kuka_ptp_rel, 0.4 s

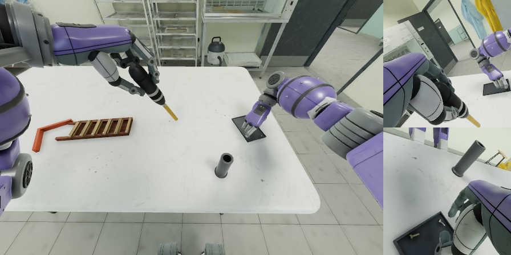R joints 98 34 -70 45 104 -104 -124, 530 -260 783, -2 2 -100, -70 71 3, 17, tips 17 25 107, 17 69 108, 6 44 74, -10 40 66. L joints 77 41 -8 138 77 -86 21, 429 95 1090, 26 -36 -90, -62 65 -44, 22, tips 15 -25 124, 24 -62 125, 6 -61 126, -10 -43 56. Torso joints 360. Base. Head 0 50. Camera 183 0 1235, 64 0 -77, 0 -100 0

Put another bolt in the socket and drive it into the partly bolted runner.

R: GRIP(16.8)
L: GRIP(6.8)
L: SET_index({index_x -0.1, index_y 1.1, index_z -0.1})
